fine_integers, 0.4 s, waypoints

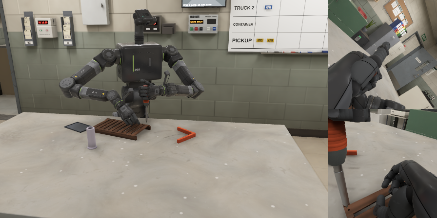R 495 -168 50, 24 52 -82, 97 -13 21, 6, tips 18 32 106, 18 62 108, 6 43 74, -10 40 66, -21 39 60. L 429 -162 243, -42 -91 7, -91 41 -6, 0, tips 67 -94 79, 22 -44 75, 5 -38 70, -12 -37 69, -29 -48 75. Base. Camera 1905 -591 618, -88 36 -31, 38 93 -1
49483,-16802,5007,-20520,-19061,-8188,591,1757,3163,10626,1823,6197,10770,582,4310,7395,-990,4013,6583,-2087,3941,5978,42947,-16181,24275,8103,-13556,9600,0,6711,-9419,7913,2162,-4408,7539,484,-3837,6992,-1152,-3699,6882,-2903,-4818,7502,0,0,0

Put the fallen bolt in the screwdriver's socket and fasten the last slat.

49500,-16799,4996,-20521,-19061,-8186,567,1756,3180,10631,1809,6142,10762,624,4324,7322,-996,4029,6539,-2113,3945,5946,43076,-16208,23100,8123,-13594,9583,0,6534,-9583,7922,2212,-4508,7213,560,-4051,6641,-1154,-3743,6610,-2906,-4799,7385,1,3,4
